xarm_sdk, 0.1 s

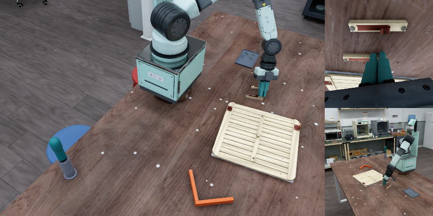R 385 184 25, 19 -33 -92, 82 57 -4, 6. Camera 485 -836 903, -37 57 -73, 84 54 0
arm.set_servo_cartesian([385.0, 183.8, 25.5, -177.7, 22.3, 125.3])
arm.set_gripper_position(56)

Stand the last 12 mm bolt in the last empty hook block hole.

arm.set_servo_cartesian([384.9, 184.0, 22.6, -177.7, 22.3, 125.3])
arm.set_gripper_position(38)
